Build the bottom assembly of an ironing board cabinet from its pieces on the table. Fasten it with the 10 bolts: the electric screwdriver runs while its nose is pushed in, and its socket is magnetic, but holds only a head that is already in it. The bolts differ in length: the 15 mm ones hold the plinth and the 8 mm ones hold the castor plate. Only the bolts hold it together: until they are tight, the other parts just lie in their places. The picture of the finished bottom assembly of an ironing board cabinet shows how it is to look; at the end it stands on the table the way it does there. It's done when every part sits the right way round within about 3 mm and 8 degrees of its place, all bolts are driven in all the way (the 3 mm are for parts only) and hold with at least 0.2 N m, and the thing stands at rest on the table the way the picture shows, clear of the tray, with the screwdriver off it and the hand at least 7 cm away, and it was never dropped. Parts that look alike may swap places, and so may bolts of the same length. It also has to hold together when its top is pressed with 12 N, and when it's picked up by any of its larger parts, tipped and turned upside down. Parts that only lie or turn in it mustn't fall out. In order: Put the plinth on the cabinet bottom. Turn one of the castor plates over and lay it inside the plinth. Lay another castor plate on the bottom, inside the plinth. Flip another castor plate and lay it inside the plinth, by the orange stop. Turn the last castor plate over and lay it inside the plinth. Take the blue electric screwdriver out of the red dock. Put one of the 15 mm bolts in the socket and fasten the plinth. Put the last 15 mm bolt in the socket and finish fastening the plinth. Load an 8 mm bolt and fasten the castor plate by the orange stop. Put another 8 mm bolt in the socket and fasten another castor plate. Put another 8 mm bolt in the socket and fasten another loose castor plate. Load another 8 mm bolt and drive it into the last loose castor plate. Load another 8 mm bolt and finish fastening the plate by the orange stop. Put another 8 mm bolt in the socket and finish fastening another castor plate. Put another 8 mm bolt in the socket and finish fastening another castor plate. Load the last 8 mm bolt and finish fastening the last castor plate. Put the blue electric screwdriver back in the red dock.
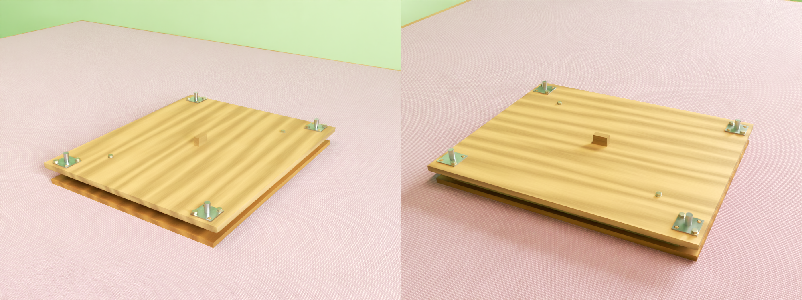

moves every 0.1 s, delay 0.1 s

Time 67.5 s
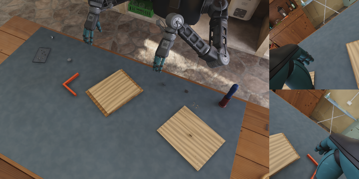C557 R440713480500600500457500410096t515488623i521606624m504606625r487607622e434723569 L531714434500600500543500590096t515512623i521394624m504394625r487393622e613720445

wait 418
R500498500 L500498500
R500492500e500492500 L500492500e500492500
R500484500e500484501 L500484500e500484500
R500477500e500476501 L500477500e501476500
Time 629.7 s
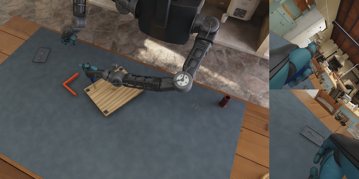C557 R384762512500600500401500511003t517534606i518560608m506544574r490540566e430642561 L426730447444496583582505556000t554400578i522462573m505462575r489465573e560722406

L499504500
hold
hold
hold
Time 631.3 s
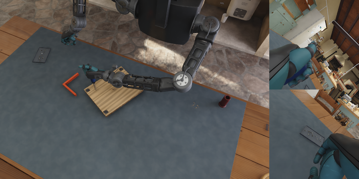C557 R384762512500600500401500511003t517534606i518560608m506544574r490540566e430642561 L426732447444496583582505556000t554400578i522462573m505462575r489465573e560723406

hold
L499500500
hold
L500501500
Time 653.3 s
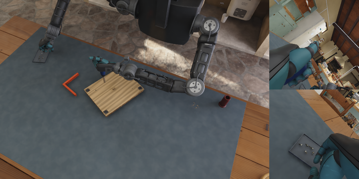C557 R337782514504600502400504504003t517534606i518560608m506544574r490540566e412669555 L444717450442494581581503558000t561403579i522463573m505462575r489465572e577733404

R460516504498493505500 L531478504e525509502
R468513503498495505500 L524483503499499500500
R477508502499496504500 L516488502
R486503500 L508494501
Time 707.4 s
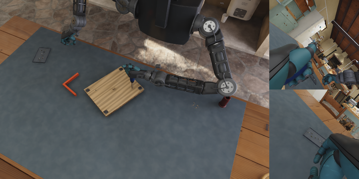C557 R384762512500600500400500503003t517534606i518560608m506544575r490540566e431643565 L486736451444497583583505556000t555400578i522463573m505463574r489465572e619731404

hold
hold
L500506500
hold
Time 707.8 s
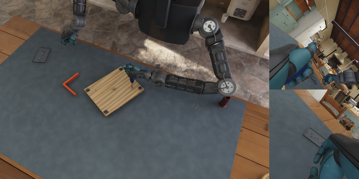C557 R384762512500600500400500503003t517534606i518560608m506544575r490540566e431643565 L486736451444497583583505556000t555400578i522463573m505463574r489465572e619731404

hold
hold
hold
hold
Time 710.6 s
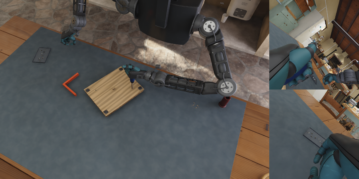C557 R384762512500600500400500503003t517534606i518560608m506544575r490540566e431643565 L486737451444497583583505556000t555400578i522463573m505463574r489465572e619731404

hold
hold
L500506499
hold
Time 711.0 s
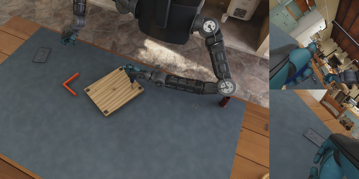C557 R384762512500600500400500503003t517534606i518560608m506544575r490540566e431643565 L486737451444497583583505556000t555400578i522463573m505463574r489465572e619731404

hold
hold
hold
Lt501500500
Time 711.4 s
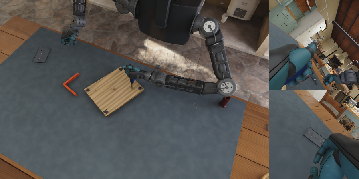C557 R384762512500600500400500503003t517534606i518560608m506544575r490540566e431643565 L486737451444497583583505556000t555400578i522463573m505462575r489465573e619731405

Lt504501501
Lt506502501
Lt508503501
hold
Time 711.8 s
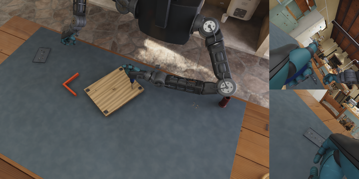C557 R384762512500600500400500503003t517534606i518560608m506544575r490540566e431643565 L486737451444497583583505556000t560402579i522463573m505463575r489465573e619731404

hold
hold
hold
hold
hold
hold
L501505500
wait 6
Le498497498
hold
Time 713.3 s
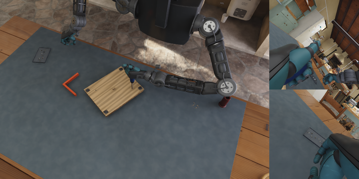C557 R384762512500600500400500503003t517534606i518560608m506544575r490540566e431643565 L486737451444497583583505556000t565404579i522463573m505463574r489465573e619731404

hold
hold
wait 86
L501503499
L501499499
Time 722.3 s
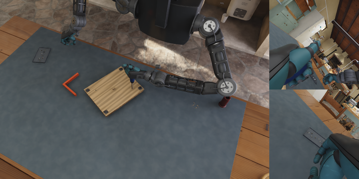C557 R384762512500600500400500503003t517534606i518560608m506544575r490540566e431643565 L486737451444497583583505556000t565404579i522463573m505463574r489465573e619730404

L501495500
L501492500
L501485500
L500475500
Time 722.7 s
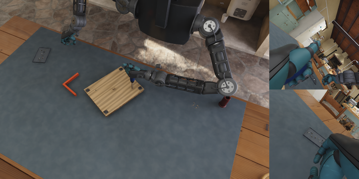C557 R384762512500600500400500503003t517534606i518560608m506544575r490540566e431643565 L486735451444496583583504556000t565404579i522463573m505463574r489465572e619730404

L500469500
L500466499
L500471499
L500479500
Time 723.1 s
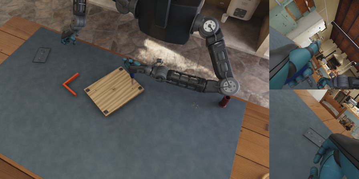C557 R384762512500600500400500503003t517534606i518560608m506544575r490540566e431643565 L486722451444495583583504556000t565404579i522463573m505463574r489465572e620728403

L500489500
hold
hold
hold
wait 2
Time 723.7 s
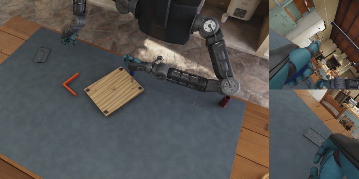C557 R384762512500600500400500503003t517534606i518560608m506544575r490540566e431643565 L486718451444495583583504556000t565404579i522463573m505463574r489465572e620728403

hold
B500500493
B500500477
B501500459
L499499501 B501500448
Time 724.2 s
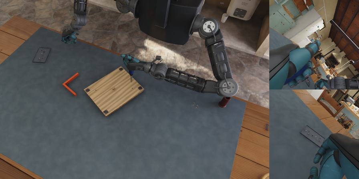C557 R385762518500600500400500507003t517534606i518560608m506544575r490540566e432643567 L484718453447495585585504553000t565404579i522463573m505463574r489465572e617728401

B501500449
B501500461
B500500481
hold
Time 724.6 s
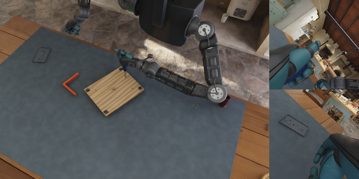C557 R387762539500600500402500520003t517534606i518560608m506544575r490540566e442643582 L477718462459495591591504541000t565404579i522463573m505463574r489465572e602728392

hold
hold
hold
hold
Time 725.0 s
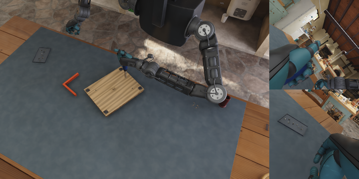C557 R387762539500600500402500520003t517534606i518560608m506544575r490540566e442643583 L477718461459495591591504541000t565404579i522463573m505463574r489465572e601728392

hold
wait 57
R498501499 L498499500
R491504496499501500500 L491498501500500501500
R483508492497501500500 L482496503
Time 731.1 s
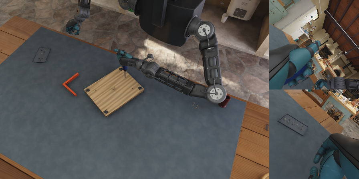C557 R387762539500600500402500520003t517534606i518560608m506544575r490540566e442643583 L477718462459495591591504541000t565404579i522463573m505463574r489465572e601728392

R473513487497501501500 L472493505501500501500
R466518483497502502500 L464489506
R460520479497501502500 L460486507499499500500
R457520478497500502500 L460484509498498499500
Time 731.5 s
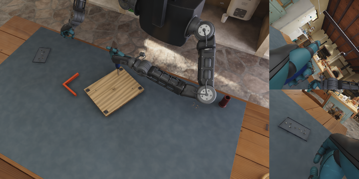C557 R375769533499600495402500522003t517534606i518560608m506544575r490540566e434652582 L465715464459493591591505541000t565404579i522463573m505463574r489465572e590733393

R457520478499499502500 L466484509498497498500
R459520478500498503500 L473486508
R459519477500498502500 L482490505498498499500
R458518476500497501500 L489493502
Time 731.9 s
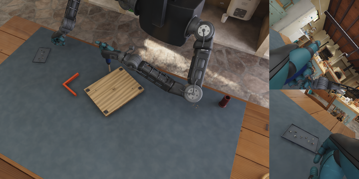C557 R357777524497600494402498520003t517534606i518560608m506544575r490540566e424669580 L451709468457495590590504543000t565404579i522463573m505463574r489465572e575739399

R457516477501496501500 L495497501
R457515478502495501500
R457514479503493501500 L500500500500499499500
R457514479503493501500
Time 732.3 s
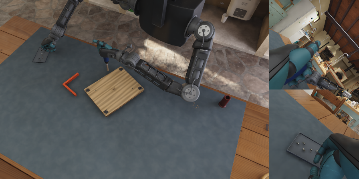C557 R339784514498600495401498514003t517534606i518560608m506544575r490540566e419691576 L449708468456496590590505544000t565404579i522463573m505463574r489465572e571740401

R461511480503493501500
R468508482503494501500
R477505488503496502500
R485502493
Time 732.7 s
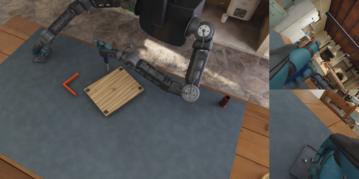C557 R325788507498600499400498505003t517534606i518560608m506544575r490540566e417711565 L449708468455496589589504545000t565404579i522463573m505463574r489465572e571741402

R493500497501499501500
hold
hold
hold
hold
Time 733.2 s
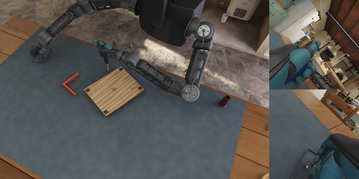C557 R322789506497600500400497504003t517534606i518560608m506544575r490540566e416714561 L449708468455496589589504545000t565404579i522463573m505463574r489465572e571741402

L500499500
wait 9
R500501499
R499504496499502500500
R499507492499504500500
R500507491500505500500
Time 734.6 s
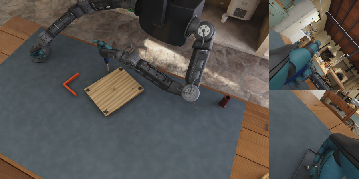C557 R322790505497600499400497506003t517534606i518560608m506544575r490540566e416715560 L449708468455496589589504545000t565404579i522463573m505463574r489465572e571741402

R500507493500504501500
R500507497
R500506499500501500500
hold
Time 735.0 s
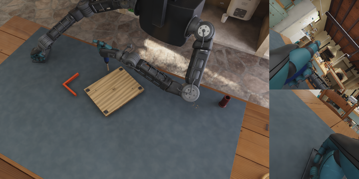C557 R322793502496600500401497510003t517534606i518560608m506544575r490540566e416718557 L449708468455496589589504545000t565404579i522463573m505463574r489465572e571741402

hold
hold
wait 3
R500501500
hold
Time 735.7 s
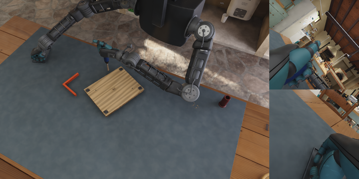C557 R322793502497600500401497510003t517534606i518560608m506544575r490540566e416719556 L449708468455496589589504545000t565404579i522463573m505463574r489465572e571741402

R500501500
R499501500
R499501499
R500501499
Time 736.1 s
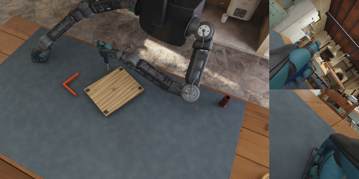C557 R322794502497600500401497511003t517534606i518560608m506544575r490540566e416719556 L449708468455496589589504545000t565404579i522463573m505463574r489465572e571741402

hold
hold
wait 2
Re498494500
hold
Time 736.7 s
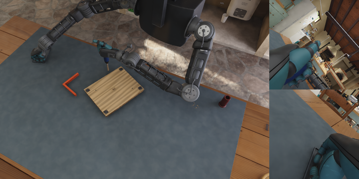C557 R322794502497600500401497510003t517534606i518560608m506544575r490540566e416719556 L449708468455496589589504545000t565404579i522463573m505463574r489465572e571741402

Rt500500501i499501501
Ri500501500
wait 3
Rt500504500i500495500
hold
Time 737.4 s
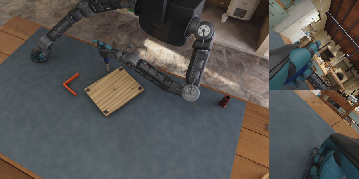C557 R322794502497600500401497510002t517534606i518560608m506544575r490540566e416718556 L449708468455496589589504545000t565404579i522463573m505463574r489465572e571741402

Ri500495500
Ri500495500
R500501500t500501500i501495500
Rt500497500i500498500
